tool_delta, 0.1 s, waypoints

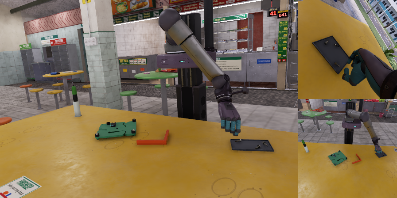R 311 384 905, -7 100 0, 7 0 -100, 7, tips 18 31 106, 18 63 108, 7 44 74, -10 40 66, -21 39 59. Base. Camera 421, -2 22 98, 100 8 0

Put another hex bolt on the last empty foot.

R501499500501497499501t500500500i499500500m500500501r500500500l500500500 B500499500
